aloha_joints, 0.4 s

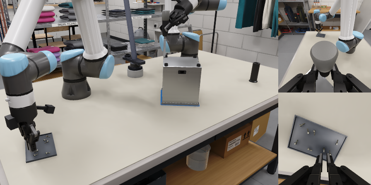R joints -55 17 120 137 90 26, 452 -745 44, -1 1 -100, 99 16 -1, 10. L joints 27 -6 118 145 43 -49, 358 -78 354, 0 -82 -57, -100 0 0, 29. Camera 1220 -866 521, -74 54 -39, 59 81 0
[0.469, -0.105, 2.066, 2.533, 0.752, -0.847, 0.34, -0.960, 0.296, 2.090, 2.386, 1.572, 0.450, 0.12]

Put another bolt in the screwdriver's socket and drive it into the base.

[0.466, -0.105, 2.073, 2.539, 0.750, -0.850, 0.22, -0.961, 0.310, 2.098, 2.409, 1.572, 0.449, 0.12]
